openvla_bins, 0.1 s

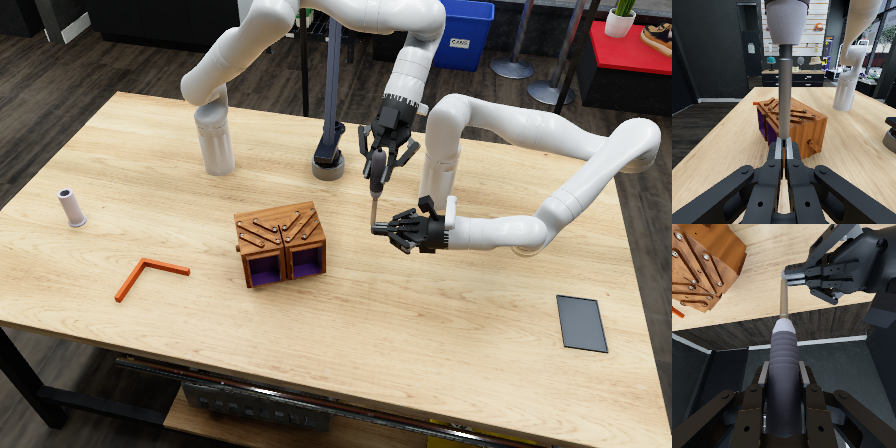R 86 -110 1088, -31 95 10, 90 32 -30, 29. L 104 11 1201, -97 -6 25, 21 -69 69, 2. Camera 1046, 1 -71 -70

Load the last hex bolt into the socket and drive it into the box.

128 126 126 128 128 128 0 128 128 128 128 128 128 0
